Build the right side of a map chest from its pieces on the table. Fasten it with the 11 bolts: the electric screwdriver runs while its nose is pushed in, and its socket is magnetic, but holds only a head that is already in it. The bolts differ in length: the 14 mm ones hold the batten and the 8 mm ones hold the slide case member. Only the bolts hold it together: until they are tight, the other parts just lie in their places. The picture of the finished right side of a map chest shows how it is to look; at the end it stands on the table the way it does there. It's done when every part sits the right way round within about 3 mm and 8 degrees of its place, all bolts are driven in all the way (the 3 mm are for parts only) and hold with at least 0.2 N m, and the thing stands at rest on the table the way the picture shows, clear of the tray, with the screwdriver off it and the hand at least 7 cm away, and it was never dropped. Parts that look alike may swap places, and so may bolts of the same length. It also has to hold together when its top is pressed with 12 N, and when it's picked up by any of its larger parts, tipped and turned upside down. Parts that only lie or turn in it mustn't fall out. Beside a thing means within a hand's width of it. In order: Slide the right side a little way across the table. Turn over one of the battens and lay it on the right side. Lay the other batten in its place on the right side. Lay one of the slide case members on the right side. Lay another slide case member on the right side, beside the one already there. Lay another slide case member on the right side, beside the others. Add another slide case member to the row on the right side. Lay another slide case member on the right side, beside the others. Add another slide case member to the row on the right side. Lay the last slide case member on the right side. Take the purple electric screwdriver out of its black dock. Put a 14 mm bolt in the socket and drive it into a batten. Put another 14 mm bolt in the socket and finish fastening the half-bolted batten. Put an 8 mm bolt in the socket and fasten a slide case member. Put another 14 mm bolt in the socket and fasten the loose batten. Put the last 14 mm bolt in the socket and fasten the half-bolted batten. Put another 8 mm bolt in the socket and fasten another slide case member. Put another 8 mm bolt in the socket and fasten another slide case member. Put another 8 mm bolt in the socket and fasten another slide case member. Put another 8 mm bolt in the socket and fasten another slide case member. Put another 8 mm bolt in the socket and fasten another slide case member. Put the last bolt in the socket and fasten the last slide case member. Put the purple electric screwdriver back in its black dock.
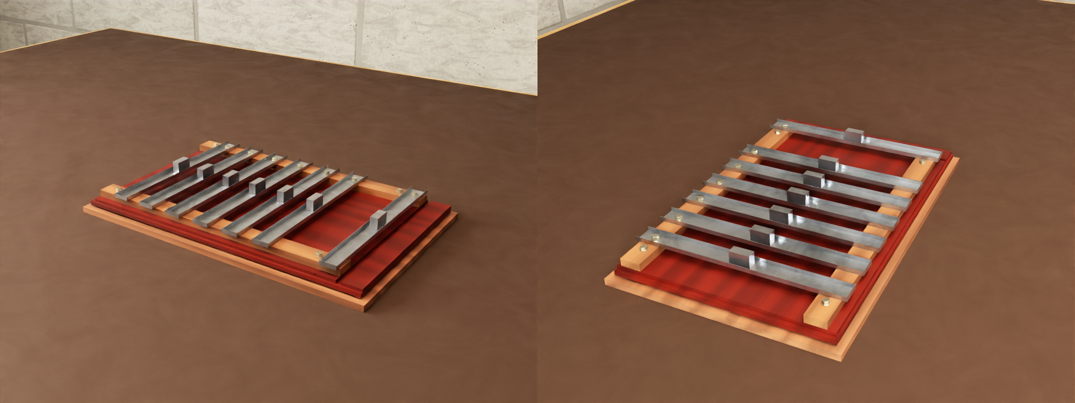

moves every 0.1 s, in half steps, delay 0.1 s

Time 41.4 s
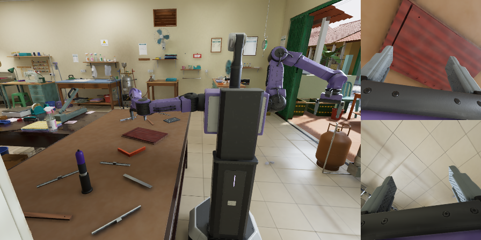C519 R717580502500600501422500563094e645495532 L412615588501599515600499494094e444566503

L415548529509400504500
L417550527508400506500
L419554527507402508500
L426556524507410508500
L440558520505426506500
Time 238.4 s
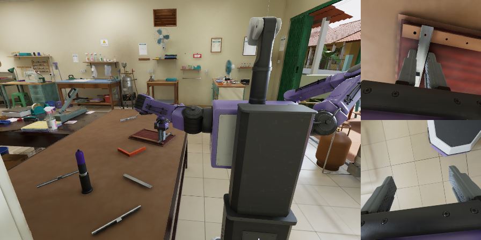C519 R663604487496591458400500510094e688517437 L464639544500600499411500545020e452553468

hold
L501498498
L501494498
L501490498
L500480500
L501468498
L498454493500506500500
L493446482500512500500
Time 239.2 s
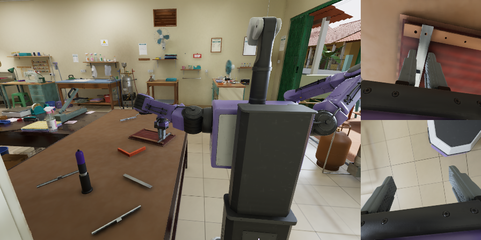C519 R663604487496591458400500510094e688517437 L465635544500600499411500545020e451552467

L481446463500530500500
L468452443500546500500
L454462418499566502500
L446472402499580502540
L445482391497590500540
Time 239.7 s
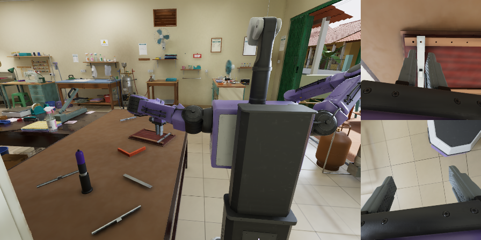C519 R663604487496591458401500510094e688517437 L460626536500600500424500565020e445552456

L444488388498592499540e474608375
L446490386497594500540
L444492385499594502533
L445492383499594502500
L444492385499592502500
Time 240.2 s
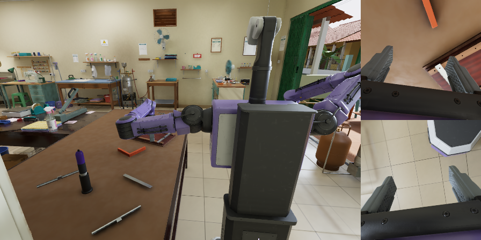C519 R663604487496591458401500510094e688517437 L448622513500600501480499598094e440573430

L446494392499588502500
L448496400498580503500
L458498420496564502500
L468498443496546502500
L481498468497528500500
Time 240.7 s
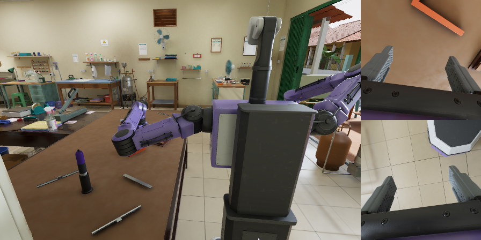C519 R663604486496591458401500510094e688517437 L438621491500600501540499592094e444578408

hold
L496500495
hold
hold
hold
B499500500
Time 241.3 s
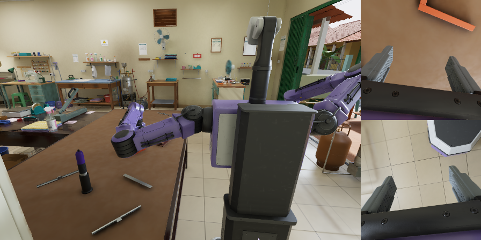C519 R663604487496591458400500510094e688517437 L435621487500600500551500586094e445577405

B491500500
B478500500
B463500500
B450500501
R498496493 L499496492 B440500501
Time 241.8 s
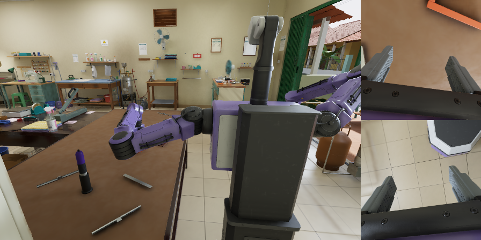C519 R662604480496590457401500510094e687517430 L434621480500600499551501586094e444577397

L499498494 B435500501
B436500501
B440500501
B448500501
R502502501 L501502506 B459500500
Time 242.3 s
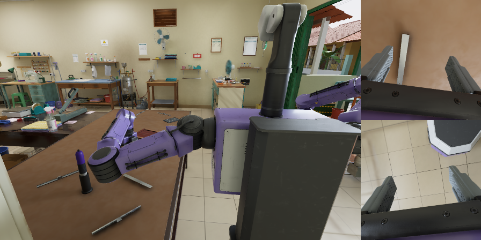C519 R658603448496591458400500510094e683517400 L431621448500600500550500586094e441577366

B473500500
hold
hold
hold
L500500503
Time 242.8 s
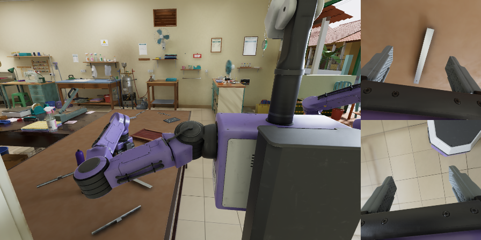C519 R657604436496591458400500510094e682517388 L429621436500600500550500586094e440577354

hold
hold
hold
R500500503
hold
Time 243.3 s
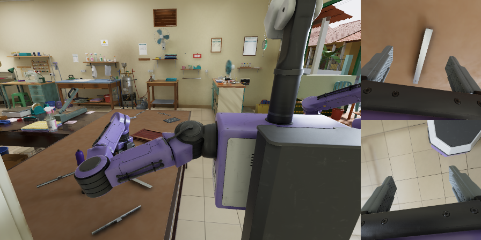C519 R657604437496591458400500510094e682517388 L429621436500600500550500586094e440577355

hold
hold
hold
hold
hold
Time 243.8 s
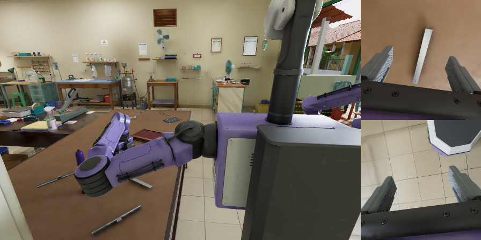C519 R657604437496591458400500510094e682517388 L430621437500600500550500586094e440577355

hold
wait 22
L500500500500500500460
L515510496500500500460
L539526495500502500460
L564550491500504500460
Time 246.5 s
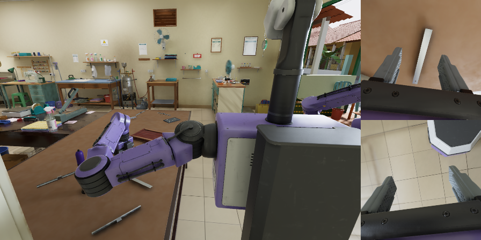C519 R657604437496591458400500510094e682516388 L430621437500600500550500586053e440577355

L583570490500506500460
L576580492
L556580495
L531562499
L514540498
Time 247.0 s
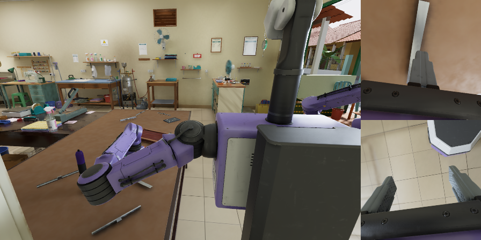C519 R657604437496591458400500510094e682516388 L444635435499600500553501585000e442582352

L504520498
L501510498
L500506500
L499508502
L499510502
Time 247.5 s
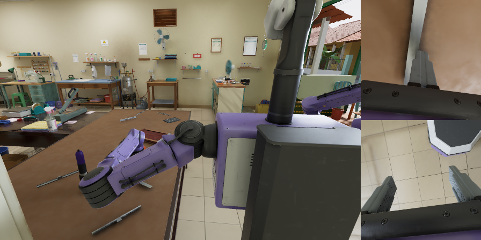C519 R657604437496591458400500510094e682517388 L446641435500600500553500585000e443584352

L500510503
L502508504
L504508505
L504508508
L506508509
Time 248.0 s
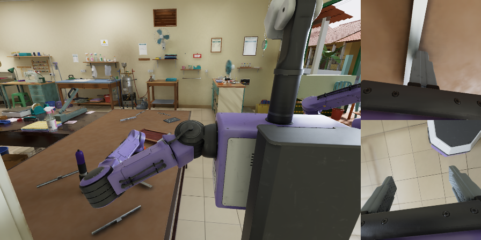C519 R657604437496591458400500510094e682516388 L446642436500600500553500585000e443584353

L507508510
L509504512
L507500510
L505500506
hold
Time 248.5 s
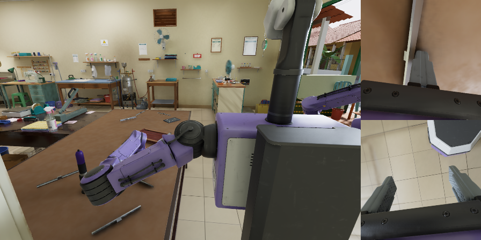C519 R657604437496591458400500510094e682517388 L447644438500600500553500585000e442585355

hold
hold
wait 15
L500496500
L500488500
L500476500500504500500
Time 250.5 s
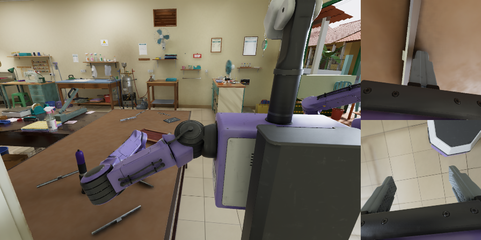C519 R657604437496591458400500510094e682517388 L448644438500600500553500585000e442585355

L500464500500508500500
L500454500500522500500
L498450499500538500500
L497450498500556500500
L495452496500572500500
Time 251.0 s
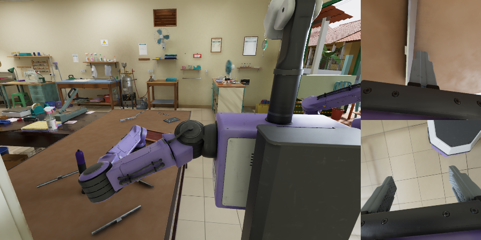C519 R657604437496591458400500510094e682517388 L447636438500600500561500579000e441582355

L494456495500582500540
L494458495498588499540
L496460495498590499540
L496460495498590499540
L496460495500590500536
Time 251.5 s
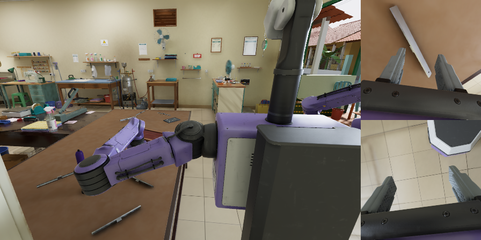C519 R657604437496591458400500510094e682517388 L446627437500600500595500532058e439575354

L496460492500588500500
L496462492500586500500
L498464493500580500500
L498470496500568500500
L497478498500552500500
